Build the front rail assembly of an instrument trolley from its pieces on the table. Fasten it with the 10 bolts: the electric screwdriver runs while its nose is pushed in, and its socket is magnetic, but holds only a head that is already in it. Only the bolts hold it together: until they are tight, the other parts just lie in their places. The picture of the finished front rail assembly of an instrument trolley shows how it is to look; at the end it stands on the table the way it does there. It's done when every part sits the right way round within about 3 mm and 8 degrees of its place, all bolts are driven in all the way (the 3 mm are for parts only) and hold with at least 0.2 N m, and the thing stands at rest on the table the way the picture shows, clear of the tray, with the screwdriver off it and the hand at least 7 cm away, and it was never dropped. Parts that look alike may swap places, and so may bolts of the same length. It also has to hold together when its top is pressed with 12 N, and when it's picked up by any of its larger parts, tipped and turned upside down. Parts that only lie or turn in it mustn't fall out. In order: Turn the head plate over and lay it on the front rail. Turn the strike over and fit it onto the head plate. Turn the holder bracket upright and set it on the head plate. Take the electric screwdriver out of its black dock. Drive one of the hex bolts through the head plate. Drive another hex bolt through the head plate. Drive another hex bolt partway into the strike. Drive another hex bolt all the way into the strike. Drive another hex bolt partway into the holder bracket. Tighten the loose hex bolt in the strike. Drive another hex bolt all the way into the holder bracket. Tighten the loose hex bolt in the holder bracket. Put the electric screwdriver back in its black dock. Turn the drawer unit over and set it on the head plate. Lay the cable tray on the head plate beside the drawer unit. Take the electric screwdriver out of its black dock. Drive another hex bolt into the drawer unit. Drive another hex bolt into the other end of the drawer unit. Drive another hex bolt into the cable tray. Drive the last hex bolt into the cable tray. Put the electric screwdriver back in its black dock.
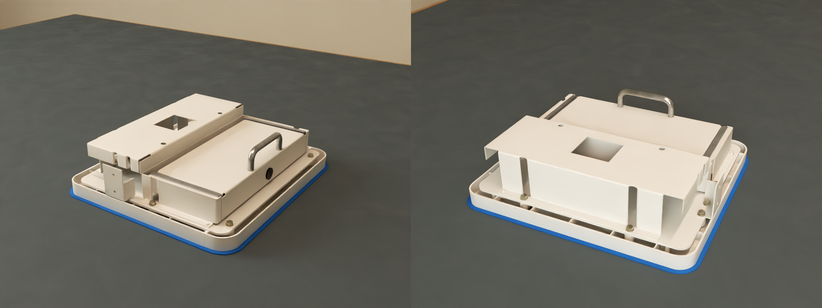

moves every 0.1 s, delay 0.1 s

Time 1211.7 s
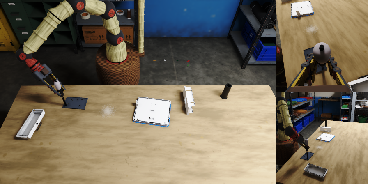C548 R383741472558578475461500408029e414638550

hold
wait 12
R499498500
R498498498
R498498498
R498498498
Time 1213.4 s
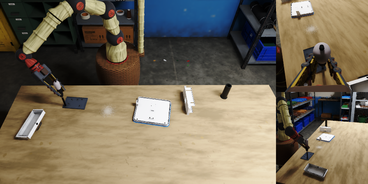C548 R382741472558578475462499408029e413639549

R498498498
R498498499
hold
hold
hold
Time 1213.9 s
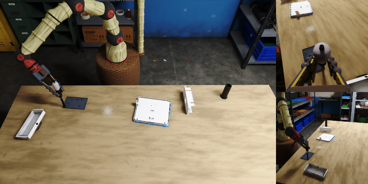C548 R381741470558578475462499408029e412640548

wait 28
R501497501
R502494501499500501500
R505490503499499503500
R512491507497495509500
R520496511494490515500
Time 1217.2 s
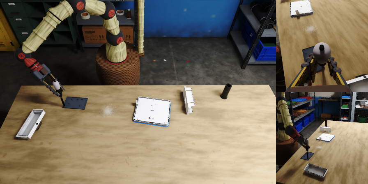C548 R382739471556579475463497407029e414638550

R528500515493486520500
R531503518493483523500
R531506518494481525500
R529510518495481525500
R526513518497480525500
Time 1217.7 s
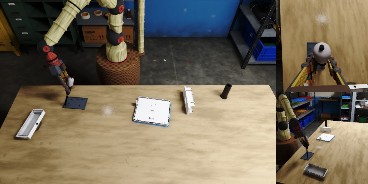C548 R396743479527593476497476403029e436628563

R523514517498480525500
R520514516500480525500e527494523
R517514517502480524500
R513514516503480523500
R510514515504482521500
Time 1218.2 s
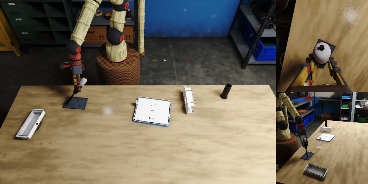C548 R407752489488597478547486413029e455624580

R507509510504486517500
R505505506503490512500
R502501503502495506500
R500499502
hold
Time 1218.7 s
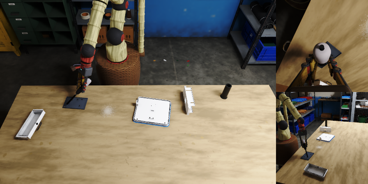C548 R409756491473594479562500421029e457626583

hold
hold
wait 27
R498499500
R496500500
R495501499
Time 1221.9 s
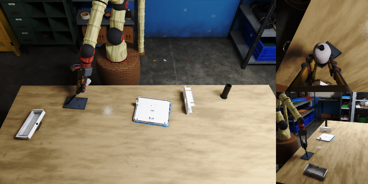C548 R408756491473594479561500421029e457626582

R496501499
R496500499
R496500499
R497500499
R498501500
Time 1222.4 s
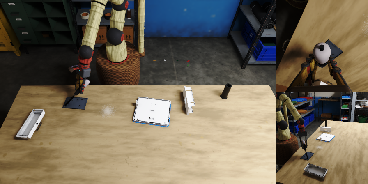C548 R406757490473594479562500421029e456626580

R499501501
R500500501
R500500501
R500501500
R500498501
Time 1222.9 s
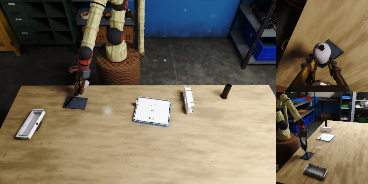C548 R405759490473594479561500421029e456627579

hold
hold
hold
hold
hold
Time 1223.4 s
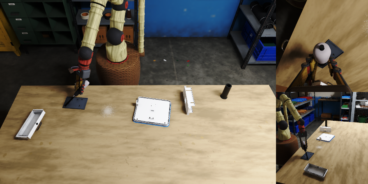C548 R405759490473594479561500421029e456627579

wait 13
R499498500
R498498500
R498498500
R498498501
R498498502
R498498502
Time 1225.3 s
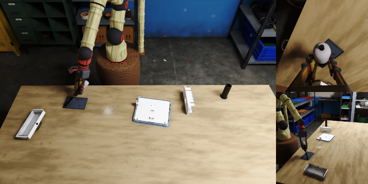C548 R405759489473594479561500421029e455627578

hold
R500499500
R501499499
R501498499
R501498498
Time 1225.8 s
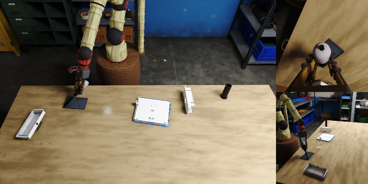C548 R405759489473594479561500421029e455627578

R501498498
R501498499
hold
R500499501
R499499502
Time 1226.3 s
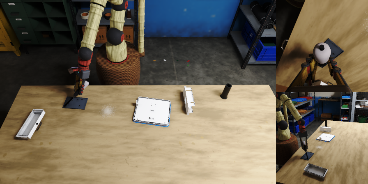C548 R405759489472594480561501421029e455627577

hold
R499498503
R499498502
hold
hold
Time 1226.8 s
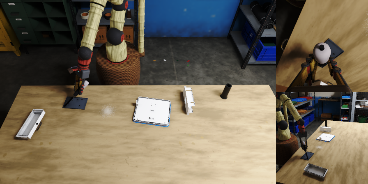C548 R405759489473594479562500421029e455627578

hold
hold
R501498502
R502497503
R503496504
R504494505
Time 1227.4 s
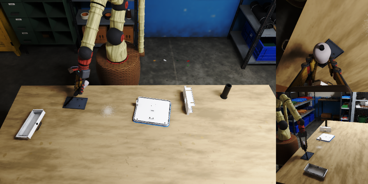C548 R405758490473594479561500421029e455627579

R506493505
R506492505
R504493504
hold
hold
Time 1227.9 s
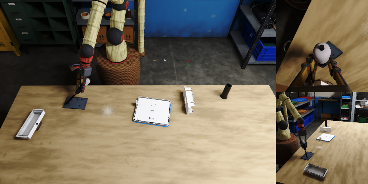C548 R407756492473594479561500421029e457626582

hold
hold
hold
hold
hold
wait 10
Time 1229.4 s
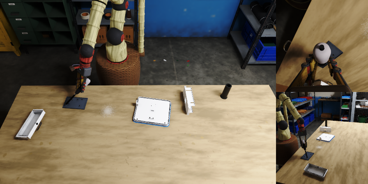C548 R407756492473594479561500421029e457626582

hold
hold
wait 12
R503495500499501500500
R508488499498503499500
R519484496496508498500
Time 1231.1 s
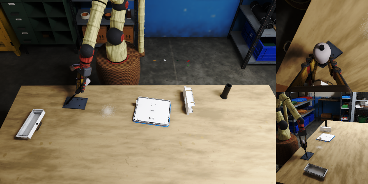C548 R408756491473594479561500421029e457626583

R535488491493516495500
R547493487490521493500
R553492484488523491500
R554490484488524490500
R555489484488525489500e500508507
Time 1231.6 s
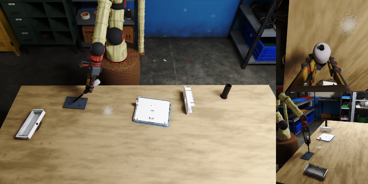C548 R427751486473593474534484407029e460626589

R554487482487526488500
R553486482486527487500
R550483481486528486500
R548484484487528486500
R544482485487527485500
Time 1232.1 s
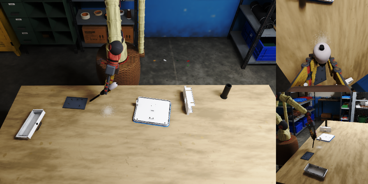C548 R456745477476590464481460410029e459630591

R541480488487527484500
R538480490487527484500e499508501
R537480492487527484500
R536481494487526483500
R533480496488526483500
